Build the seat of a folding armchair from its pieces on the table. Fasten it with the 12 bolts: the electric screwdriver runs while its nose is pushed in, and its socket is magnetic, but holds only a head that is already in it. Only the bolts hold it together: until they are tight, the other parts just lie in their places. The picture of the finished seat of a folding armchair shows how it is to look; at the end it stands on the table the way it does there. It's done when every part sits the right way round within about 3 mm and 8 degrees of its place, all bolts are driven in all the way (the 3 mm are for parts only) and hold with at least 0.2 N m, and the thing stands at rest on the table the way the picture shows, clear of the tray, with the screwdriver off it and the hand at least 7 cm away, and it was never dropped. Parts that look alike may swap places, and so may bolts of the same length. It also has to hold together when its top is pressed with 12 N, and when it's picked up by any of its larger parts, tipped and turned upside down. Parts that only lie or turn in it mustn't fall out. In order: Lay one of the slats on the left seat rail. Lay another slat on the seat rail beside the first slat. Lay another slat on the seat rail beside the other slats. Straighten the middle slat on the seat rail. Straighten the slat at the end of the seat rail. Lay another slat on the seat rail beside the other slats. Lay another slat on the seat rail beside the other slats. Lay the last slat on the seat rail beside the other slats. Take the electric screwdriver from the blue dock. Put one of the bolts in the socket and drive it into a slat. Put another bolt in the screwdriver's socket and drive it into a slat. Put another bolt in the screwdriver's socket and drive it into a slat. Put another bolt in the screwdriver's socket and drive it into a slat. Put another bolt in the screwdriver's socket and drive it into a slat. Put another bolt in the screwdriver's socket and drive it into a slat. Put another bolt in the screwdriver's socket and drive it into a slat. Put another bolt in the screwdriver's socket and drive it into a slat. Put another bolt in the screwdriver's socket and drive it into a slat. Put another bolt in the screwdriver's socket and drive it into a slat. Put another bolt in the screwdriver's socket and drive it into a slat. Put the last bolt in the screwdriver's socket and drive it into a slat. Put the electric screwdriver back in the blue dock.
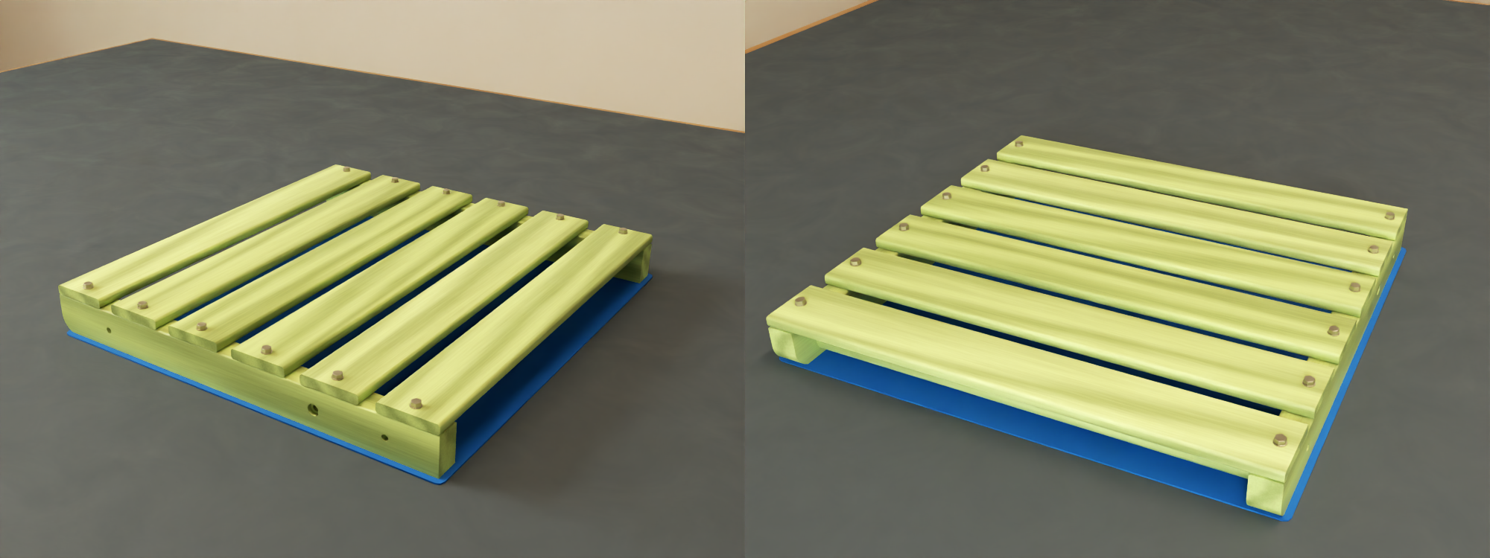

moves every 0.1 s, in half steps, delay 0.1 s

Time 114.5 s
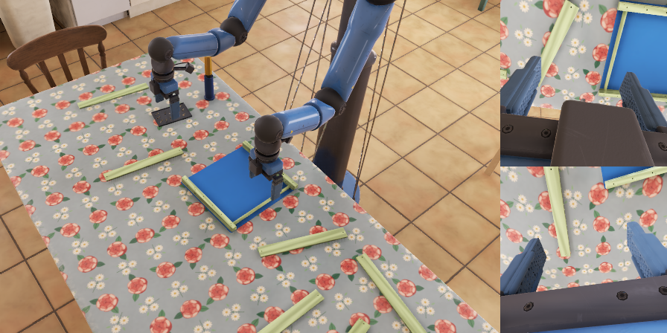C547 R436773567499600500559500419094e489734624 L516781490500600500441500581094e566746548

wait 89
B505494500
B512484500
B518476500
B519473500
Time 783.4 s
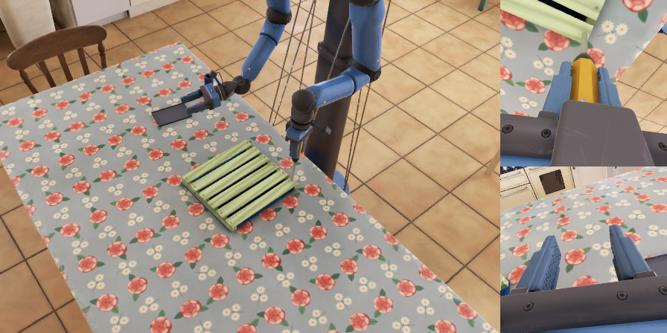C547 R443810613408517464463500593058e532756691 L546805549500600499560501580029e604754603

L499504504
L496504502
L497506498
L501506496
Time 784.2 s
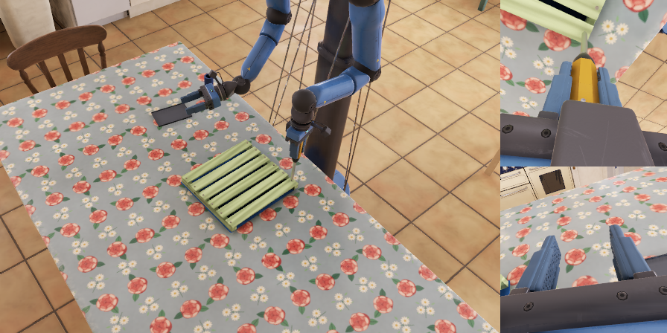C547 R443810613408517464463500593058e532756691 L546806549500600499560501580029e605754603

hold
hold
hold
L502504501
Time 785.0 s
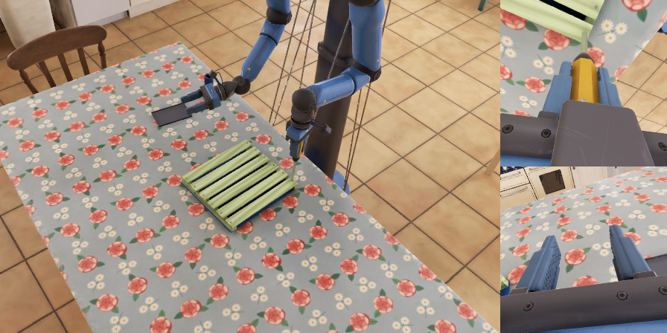C547 R443810613408517464463500593058e532756691 L546804549500600500560500580029e604755603

L500496500
hold
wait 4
L499500502
L500502503
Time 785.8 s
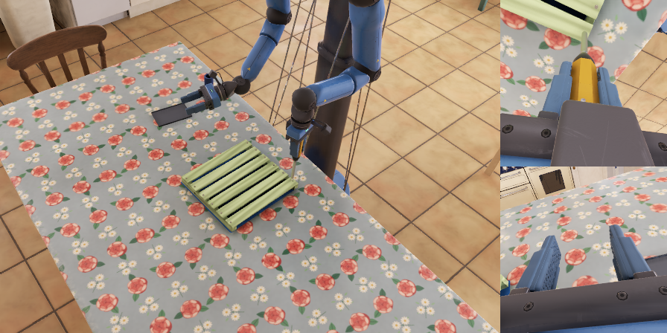C547 R443810613408517464463500593058e532756691 L546804549500600500560500580029e604754603

L502502501
L500502500
L500504500
L500506500
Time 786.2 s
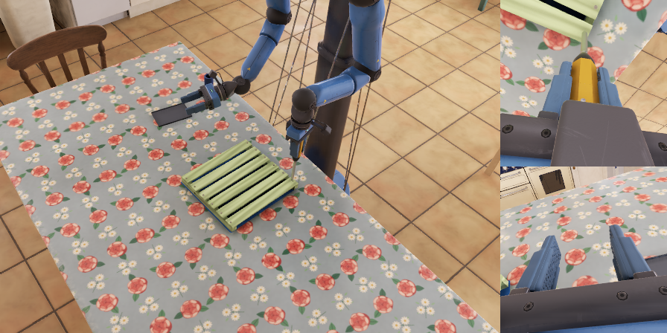C547 R443810613408517464463500593058e532756691 L546805549500600500560500580029e605754603

L502506501
L503508502
L502506501
L497506500
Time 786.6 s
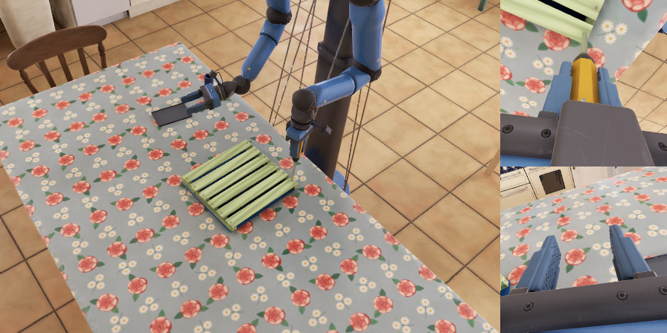C547 R443810613408517464463500593058e532756691 L546806550499600499560501580029e605754604

L497506498
L504504495
L506504499
L504506508
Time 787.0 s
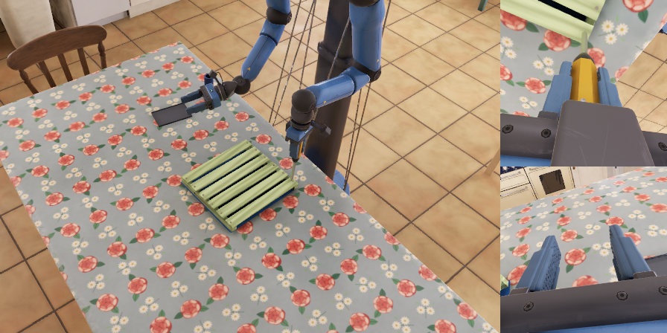C547 R443810613408517464463500593058e532756691 L546806549500600500560501580029e604754603

L500506507
L494504501
L496504495
L504504495
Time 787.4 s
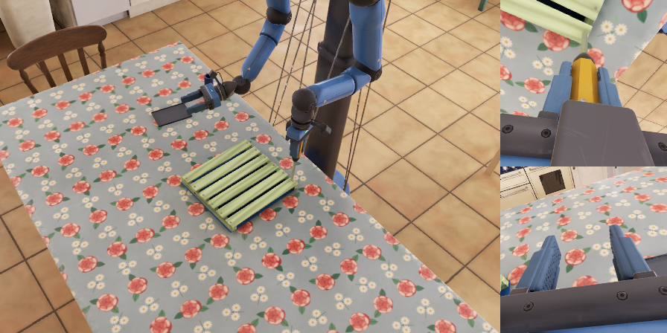C547 R443810613408517464463500593058e532756691 L546805550500600499560501580029e605754603

L506506499
L504506505
hold
L502506501
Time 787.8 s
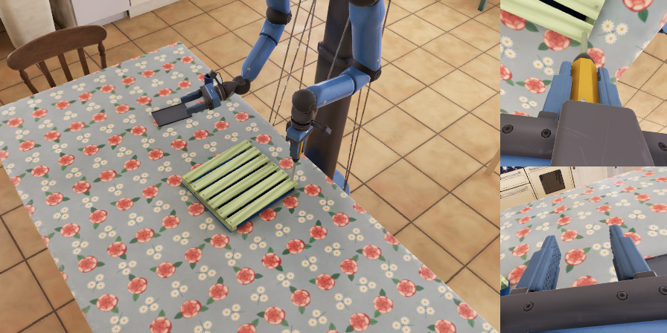C547 R443810613408517464463500593058e532756691 L546806550500600499560501580029e605754603

L498506499
hold
hold
hold
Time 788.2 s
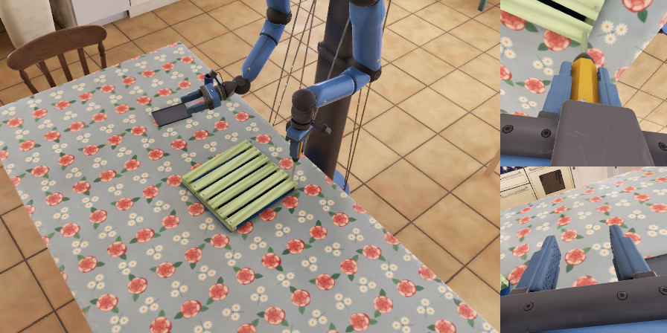C547 R443810613408517464463500593058e532756691 L546806549500600499560501580029e605754603

hold
hold
L502500501
L502490501
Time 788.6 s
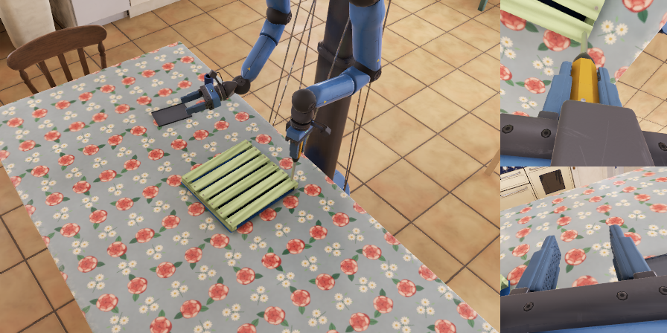C547 R443810613408517464463500593058e532756691 L546806549500600499560501580029e605754603

hold
hold
L500502500
L500504500
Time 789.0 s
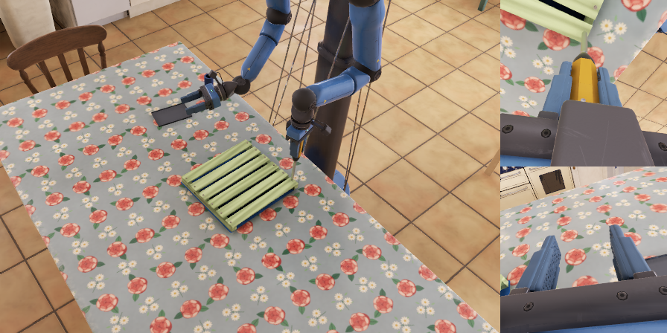C547 R443810613408517464463500593058e532756691 L546805549500600500560500580029e605754603

L500504500
L496506499
L498506499
L502506497
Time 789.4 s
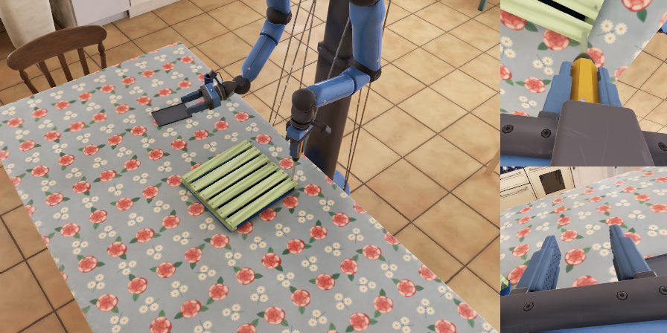C547 R443810613408517464463500593058e532756691 L546805549500600500560500580029e604755603

L504506501
L502504504
L499504504
L496504499
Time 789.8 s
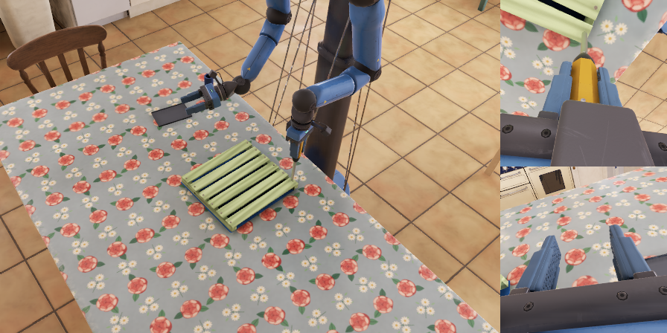C547 R443810613408517464463500593058e532756691 L546805550500600499560501580029e605754603

L498504496
L505504494
L507506500
L502506507
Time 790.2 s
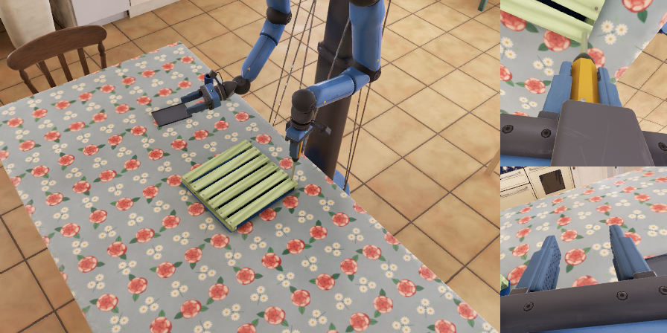C547 R443810613408517464463500593058e532756691 L546805549499600500560500580029e604754604

hold
L497504500
L498506496
L501506498
